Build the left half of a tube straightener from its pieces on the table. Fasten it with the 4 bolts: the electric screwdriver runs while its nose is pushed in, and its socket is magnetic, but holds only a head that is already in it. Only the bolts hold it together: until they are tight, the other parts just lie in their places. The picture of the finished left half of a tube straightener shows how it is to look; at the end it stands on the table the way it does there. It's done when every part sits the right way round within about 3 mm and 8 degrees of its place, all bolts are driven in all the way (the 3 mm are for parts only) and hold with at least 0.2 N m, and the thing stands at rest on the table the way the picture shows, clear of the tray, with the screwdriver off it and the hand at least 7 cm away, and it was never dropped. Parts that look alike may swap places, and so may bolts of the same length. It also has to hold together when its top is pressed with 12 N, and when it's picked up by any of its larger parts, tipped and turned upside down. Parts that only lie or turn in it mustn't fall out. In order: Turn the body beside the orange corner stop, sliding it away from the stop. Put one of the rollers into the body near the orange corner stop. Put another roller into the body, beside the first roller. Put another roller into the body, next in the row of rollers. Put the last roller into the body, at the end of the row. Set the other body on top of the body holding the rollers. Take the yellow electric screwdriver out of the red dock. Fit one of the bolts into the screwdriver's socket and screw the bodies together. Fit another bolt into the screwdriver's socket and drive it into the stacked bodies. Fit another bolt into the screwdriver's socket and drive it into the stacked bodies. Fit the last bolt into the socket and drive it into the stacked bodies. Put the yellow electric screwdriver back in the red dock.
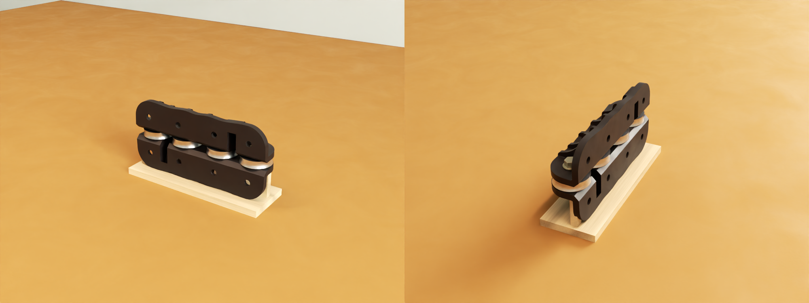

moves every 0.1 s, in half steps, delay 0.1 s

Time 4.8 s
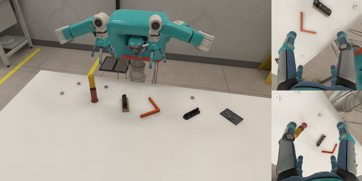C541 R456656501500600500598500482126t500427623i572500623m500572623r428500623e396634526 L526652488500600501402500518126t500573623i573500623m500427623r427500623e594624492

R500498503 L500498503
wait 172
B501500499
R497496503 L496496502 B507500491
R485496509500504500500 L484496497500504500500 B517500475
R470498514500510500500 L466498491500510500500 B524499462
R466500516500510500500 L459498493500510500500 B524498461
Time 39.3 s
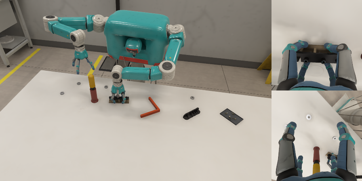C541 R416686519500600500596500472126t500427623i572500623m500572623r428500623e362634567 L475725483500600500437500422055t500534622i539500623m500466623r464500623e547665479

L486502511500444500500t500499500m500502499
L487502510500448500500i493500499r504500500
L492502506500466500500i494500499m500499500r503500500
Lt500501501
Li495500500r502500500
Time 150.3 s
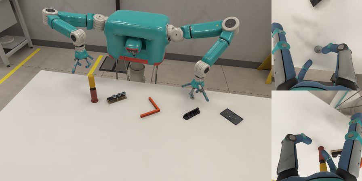C541 R417686519500600500588500453038t500474611i596500609m500526611r404500608e363623567 L602719490500600500428500431038t500525611i596500609m500474611r404500608e642618527

L499506502
L499506502
L497506503
L497508503
L499508502
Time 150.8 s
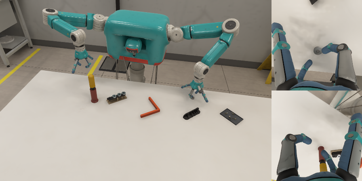C541 R417686519500600500588500453038t500474611i596500609m500526611r404500608e363623567 L601722491500600500428500431038t500525611i596500609m500474611r404500608e643620526

L499508502
L497506503
L497506503
L497508503
L499508502
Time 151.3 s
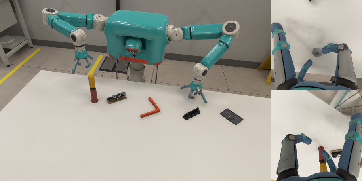C541 R417686519500600500588500453038t500474611i596500609m500526611r404500608e363623567 L601725491500600500428500431038t500525611i596500609m500474611r404500608e643623525

L499508502
L499506502
L499506502
L502508501
L502506501
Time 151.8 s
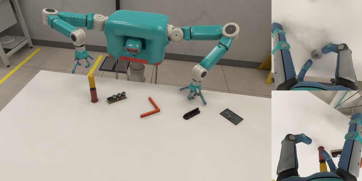C541 R417686519500600500588500453038t500474611i596500609m500526611r404500608e363623567 L600728491500600500428500431038t500525611i596500609m500474611r404500608e643625524

L500504500
L499502502
L500502503
L502498501
Lt500501501
Lm500500501
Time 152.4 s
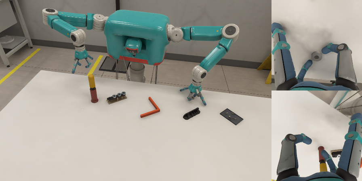C541 R417686519500600500588500453038t500474611i596500609m500526611r404500608e363623567 L600729491500600500428500431038t500525611i596500609m500474611r404500608e644627524

hold
hold
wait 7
L499496502m500499501
L499494502t500499501m500501501
L499494502t500495500m500505500
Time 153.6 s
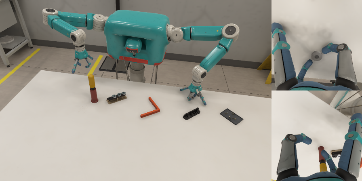C541 R417686519500600500588500453038t500474611i596500609m500526611r404500608e363623567 L600729492500600500428500431038t500526611i596500609m500474611r404500608e644626524

L502494501
Lt500495499m500506499
Lt500496500m500505500
Lm500505500
Lt500497500
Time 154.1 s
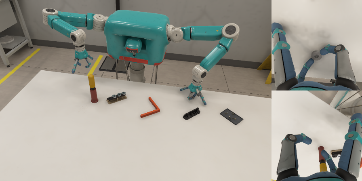C541 R417686519500600500588500453038t500474611i596500609m500526611r404500608e363623567 L601728492500600500428500431025t500519611i596500609m500481611r404500608e643626524

Lt500501499m500502499
Lt500499498i498500502m500504497r504500503
L499494502i496500504r505500504
L499490502t500497499i494500505m500505498r505500504
L500484500t500497499r505500504
L501478498i496500503r505500504
L500474500i497500502r505500504
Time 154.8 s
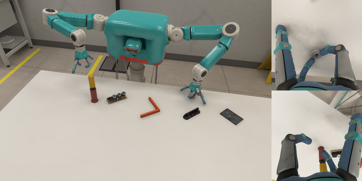C541 R417686519500600500588500453038t500474611i596500609m500526611r404500608e363623567 L601726492500600500428500431022t500519611i591500613m500484611r410500613e643625524

L499474502t500497499i497500502m500504498r505500504
L499482502i497500502r506500504
L500490500i496500502r504500502
Li496500502r501500501
Lt500497498i497500502r501500501
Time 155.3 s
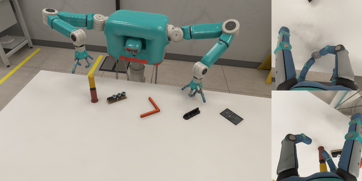C541 R417686519500600500588500453038t500474611i596500609m500526611r404500608e363623567 L600722491500600500428500431021t500518611i585500617m500484611r417500618e643621526

Li497500502
Lr499500499
hold
hold
Lr501500500
hold
Lr503500501
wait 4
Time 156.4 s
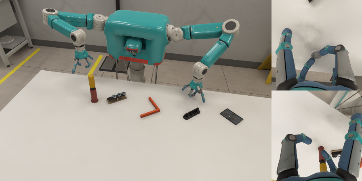C541 R417686519500600500588500453038t500474611i596500609m500526611r404500608e363623567 L600722491500600500428500431021t500518611i582500619m500483611r418500618e643621526

hold
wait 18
L499490502
L494474498500502500500
L480462489499506502500
L453466472499512504500
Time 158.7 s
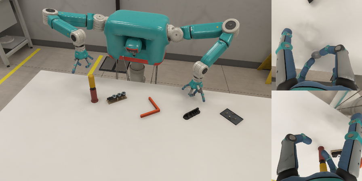C541 R417686519500600500588500453038t500474611i596500609m500526611r404500608e363623567 L600720491500600500428500431021t500518611i582500619m500483611r418500618e643620526

L430478459501518506500
L420486450501522506500
L415488449499522504500
L412488449498522506500
L410490455499524507500
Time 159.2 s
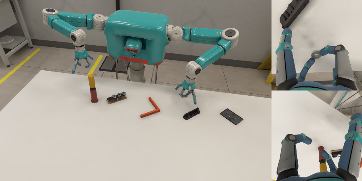C541 R417686519500600500588500453038t500474611i596500609m500526611r404500608e363623567 L582715480496600501417497444021t500518611i582500619m500483611r418500618e641633515

L407490465499524507500
L404490476498524506500e448550434
L402490490498524506500
L401490501498524506500
L401492510499522507500
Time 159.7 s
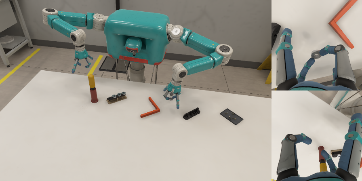C541 R417686519500600500588500453038t500474611i596500609m500526611r404500608e363622567 L556713472490599501407491464021t500518611i582500619m500483611r418500618e628649497

L399490513498522509500
L399490516498524509500
L399488516499526507500
L401488517499526507500
L403490521499528507500
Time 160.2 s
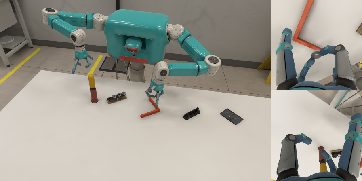C541 R417686519500600500588500453038t500474611i596500609m500526611r404500608e363622567 L529711475484599504402485485021t500518611i582500619m500483611r418500618e609659484

L404490522498528509500
L404488520498528509500
L402490515498530509500
L400490511498530509500
L401490507498528509500
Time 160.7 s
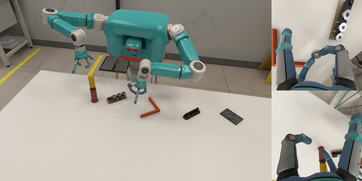C541 R417686519500600500588500453038t500474611i596500609m500526611r404500608e363622567 L502709480479597508403478512021t500518611i582500619m500483611r418500618e586663477

L401490501498526509500
L400490496499526507500
L403492495499526507500
L409496495499524507500
L424506495498520506500
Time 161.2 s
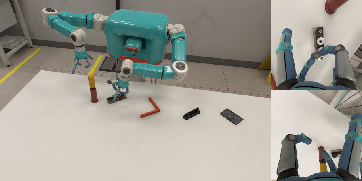C541 R416686519500600500588500453038t500474611i596500609m500526611r404500608e363622567 L475708480475596513411472536021t500518611i582500619m500483611r418500618e561662476

L450520495496514505500
L471530497497508503500
L490528500
L499520502
hold
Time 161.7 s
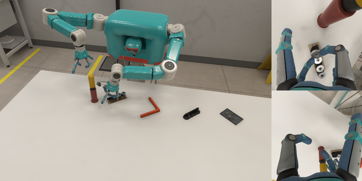C541 R417686519500600500588500453038t500474611i596500609m500526611r404500608e363622567 L462714479473595515417469546021t500518611i582500619m500483611r418500618e549664479

hold
hold
hold
hold
hold
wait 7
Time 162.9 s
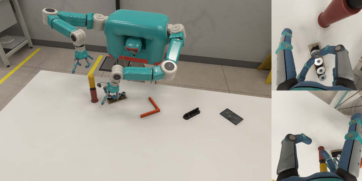C541 R417686519500600500588500453038t500474611i596500609m500526611r404500608e363622567 L463715479473595515417469546021t500518611i582500619m500483611r418500618e549664479

hold
hold
hold
hold
hold
hold
hold
hold
hold
hold
hold
hold
hold
hold
hold
hold
Lm500505497
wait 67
L500498500503500500500
L501500498511504493500
